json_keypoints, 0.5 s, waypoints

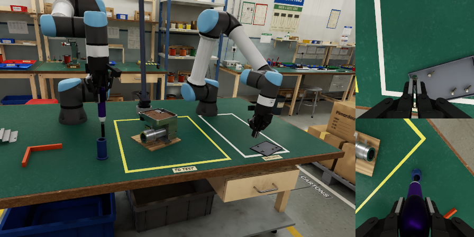R 508 -272 272, 1 2 -100, 70 -71 0, 34. L 569 437 82, -4 -10 -99, -4 99 -10, 3. Camera 1445 -292 544, -88 32 -36, 32 95 7
{"right": {"points": [506.7, -273.8, 392.0, 489.2, -252.8, 272.1, 527.0, -290.9, 272.0]}, "left": {"points": [574.2, 449.0, 201.2, 569.0, 448.4, 80.7, 569.9, 425.7, 83.0]}}

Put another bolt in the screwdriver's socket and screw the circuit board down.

{"right": {"points": [451.8, -193.0, 426.7, 454.3, -139.5, 317.2, 485.8, -169.5, 312.0]}, "left": {"points": [552.8, 358.6, 240.9, 528.6, 327.0, 127.2, 539.3, 310.2, 131.4]}}
